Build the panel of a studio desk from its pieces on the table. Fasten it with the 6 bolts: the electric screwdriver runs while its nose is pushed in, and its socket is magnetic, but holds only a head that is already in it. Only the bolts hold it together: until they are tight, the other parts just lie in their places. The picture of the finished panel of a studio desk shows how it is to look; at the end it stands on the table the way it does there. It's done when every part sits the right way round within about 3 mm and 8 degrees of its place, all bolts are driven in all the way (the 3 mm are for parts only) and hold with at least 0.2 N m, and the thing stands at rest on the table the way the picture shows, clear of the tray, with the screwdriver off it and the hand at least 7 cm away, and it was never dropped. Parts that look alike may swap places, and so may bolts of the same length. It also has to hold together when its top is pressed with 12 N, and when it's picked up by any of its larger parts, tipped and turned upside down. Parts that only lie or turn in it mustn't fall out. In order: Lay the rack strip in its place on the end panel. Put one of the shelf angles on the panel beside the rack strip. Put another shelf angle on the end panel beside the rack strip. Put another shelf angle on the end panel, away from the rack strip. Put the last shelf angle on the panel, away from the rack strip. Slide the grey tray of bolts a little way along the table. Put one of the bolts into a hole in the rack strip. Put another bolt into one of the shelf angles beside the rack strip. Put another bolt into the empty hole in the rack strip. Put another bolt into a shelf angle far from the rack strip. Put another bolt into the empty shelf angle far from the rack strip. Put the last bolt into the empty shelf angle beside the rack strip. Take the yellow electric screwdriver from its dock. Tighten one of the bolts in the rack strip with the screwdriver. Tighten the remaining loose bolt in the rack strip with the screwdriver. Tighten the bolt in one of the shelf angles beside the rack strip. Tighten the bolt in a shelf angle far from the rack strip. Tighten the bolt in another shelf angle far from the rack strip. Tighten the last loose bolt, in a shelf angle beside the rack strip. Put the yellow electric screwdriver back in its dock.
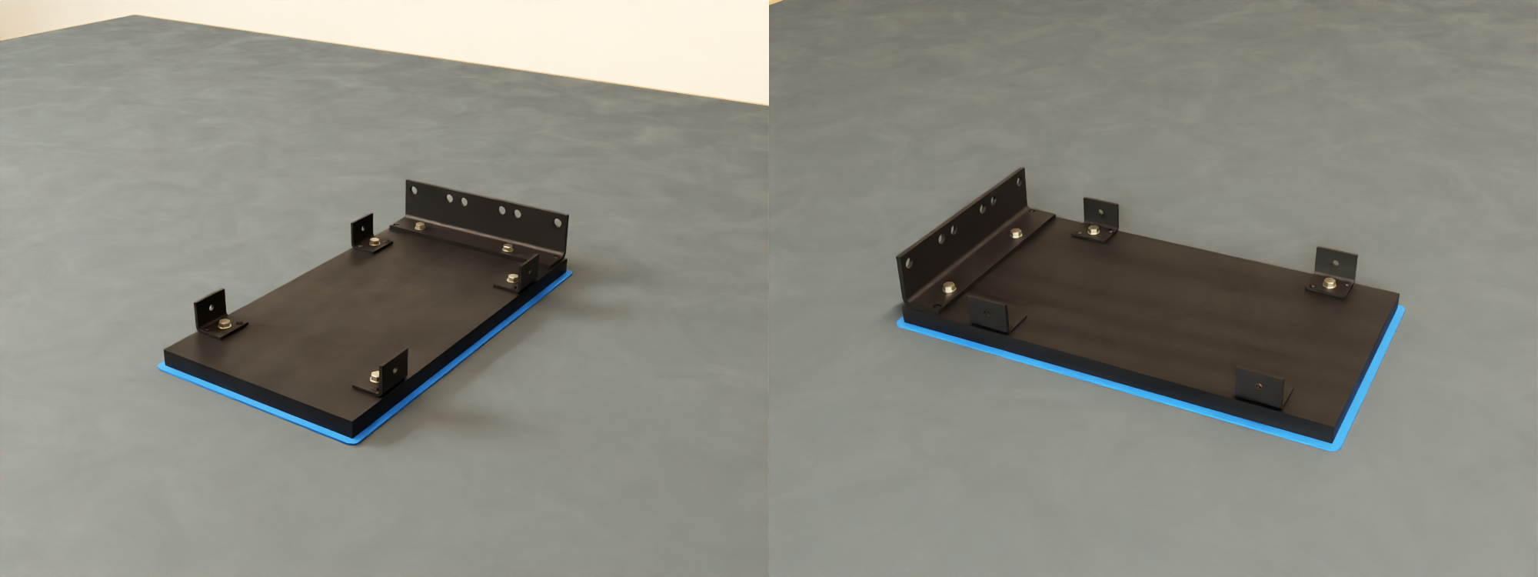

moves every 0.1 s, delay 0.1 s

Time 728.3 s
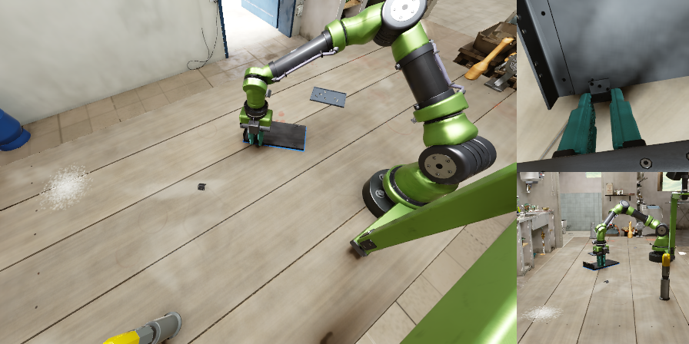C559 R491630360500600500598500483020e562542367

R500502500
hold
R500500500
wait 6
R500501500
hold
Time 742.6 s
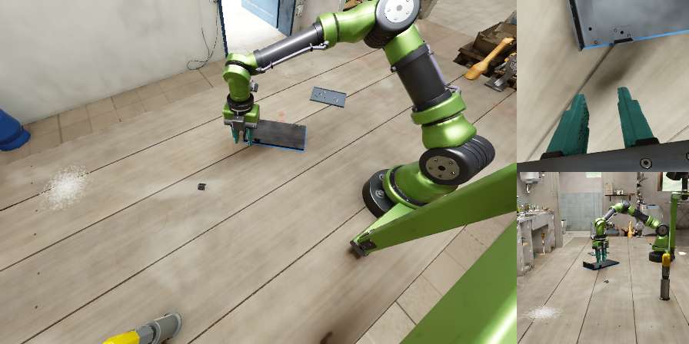C559 R479618349499600495599500484034e554541360

R463500467496498501500
R463502467496499501500
R463506467496499501500
R465510468496499501500
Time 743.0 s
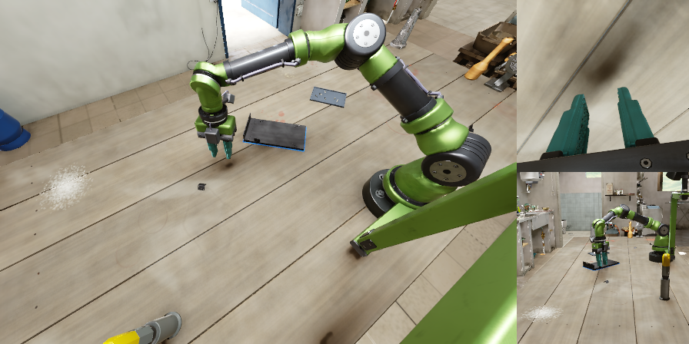C559 R463618334499599488599500487034e540548352

R471515473496499501500
R479518480497499501500
R488517489
R495514496
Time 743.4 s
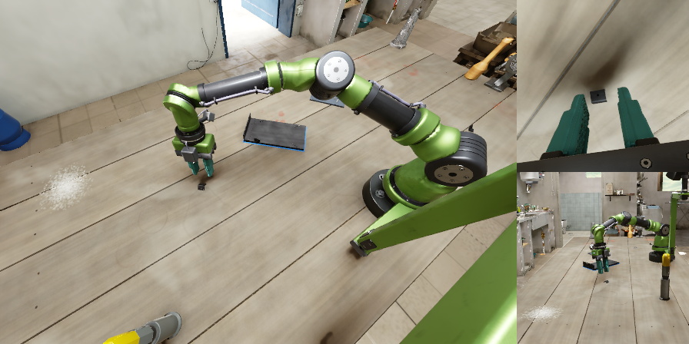C559 R450624322499598483599499488034e528558340

R499510500
R499505500
R500502500
R500501500
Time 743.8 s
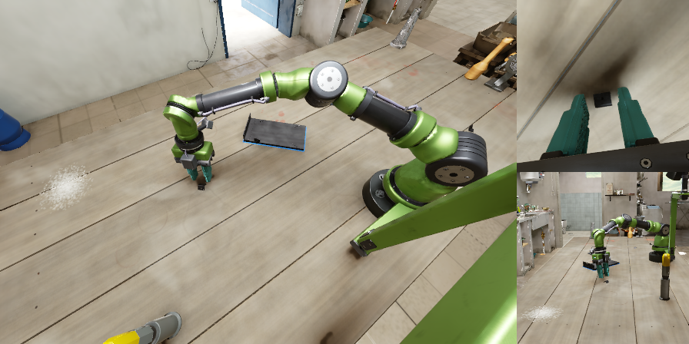C559 R449628321498598482599500488034e527561340

hold
hold
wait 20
R500502500500500500497
R499505499500500500509e499506502
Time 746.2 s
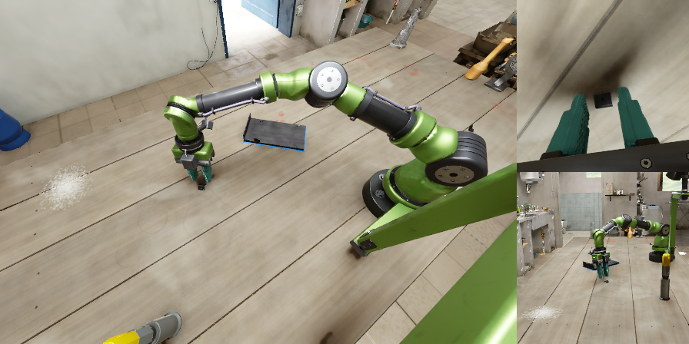C559 R449629321498598482599500488034e527561340

R499508499501500500500
R500509499
R500509499501500500500
R500508500501500500497
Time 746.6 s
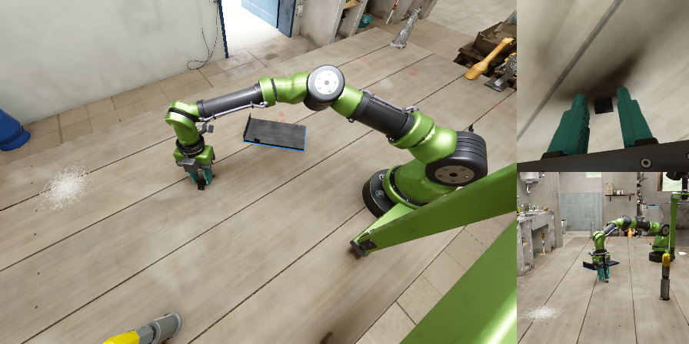C559 R449632320498599483599500488033e526563340

R500506500
R499503500
R499501500500500500509
hold
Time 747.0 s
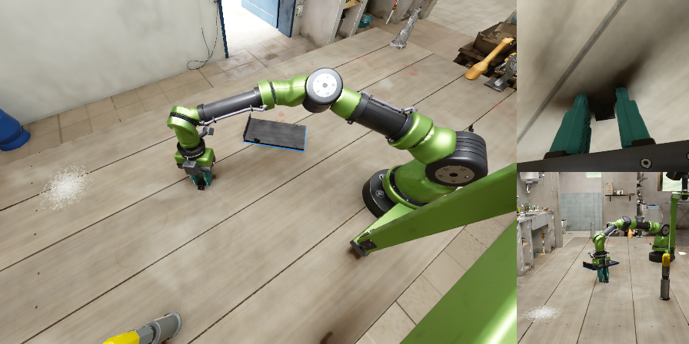C559 R449634321498599484599500488030e526565340

R500500500500500500497
hold
hold
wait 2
R500500500500500500497
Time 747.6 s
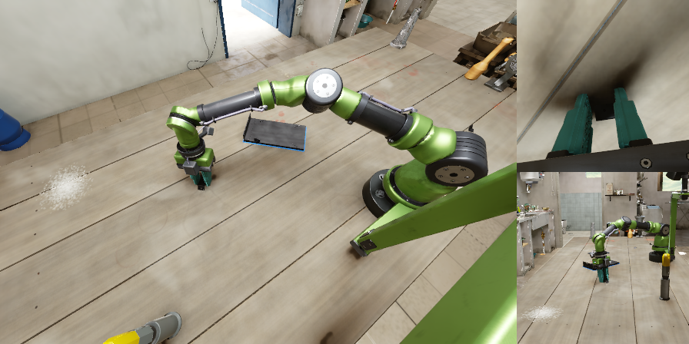C559 R449634321498599484599500488027e526565339

hold
R500500500500500500497
hold
R500500500500500500497
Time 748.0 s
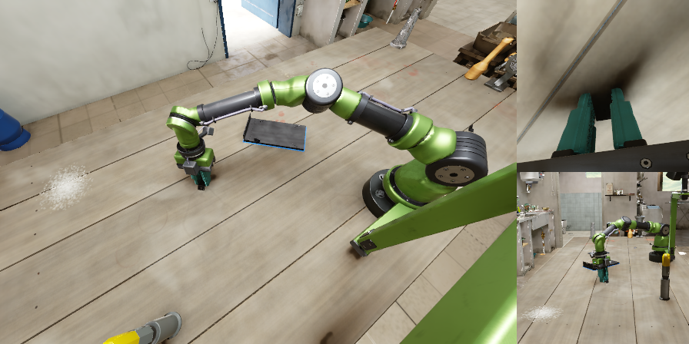C559 R449634321498599484599500488020e526565339

hold
hold
R500500500500500500496
R500500500500500500509
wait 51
R500498500
R501493500501500500500
R504485504505502499500
R509478511512504498500
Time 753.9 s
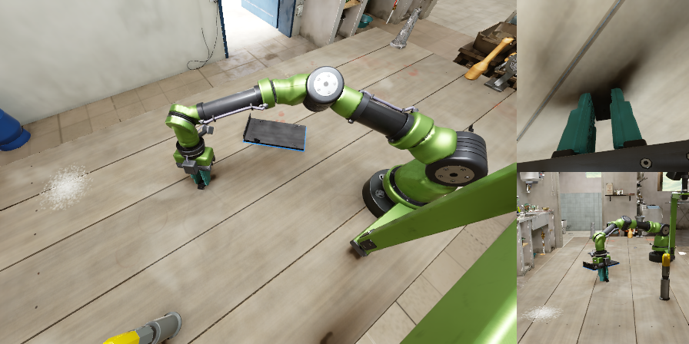C559 R449632321498599486599500488021e526564339

R515476517519504496500
R520478522525505495500
R521484524527507494500
R521491525528507493500
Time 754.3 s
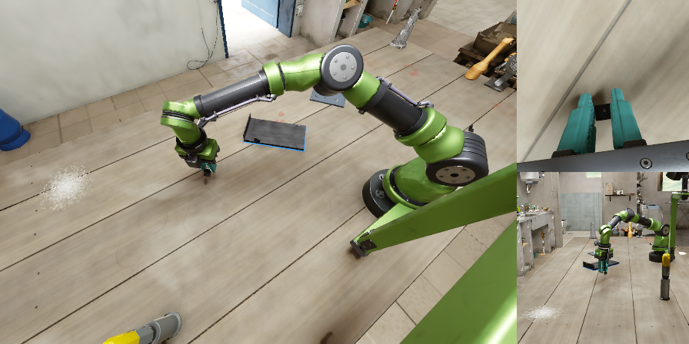C559 R456622329503599516598500480021e529552336

R521497525528507492500e495495479
R522500525528507491500
R522501525528507491500
R522502524527507490500
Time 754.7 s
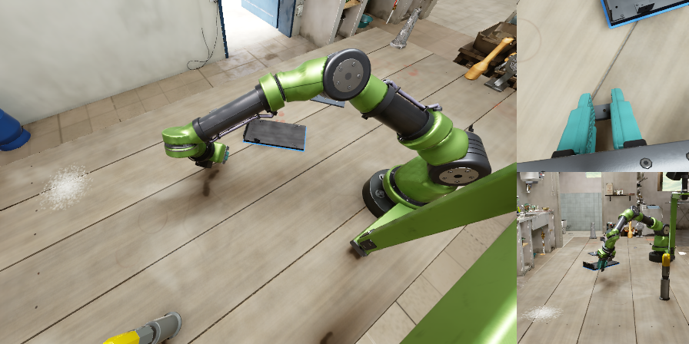C559 R465621340517583554595500470021e527548327

R523504524527507489500
R523506525527507489500
R518509520524507490500
R508513507517505492500
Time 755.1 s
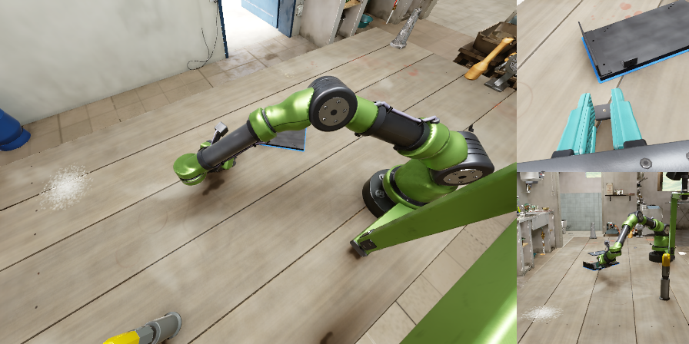C559 R475623351535551579592500460021e523554317

R500514495510503494500
R497510491505501497500
R497506491
R497504492
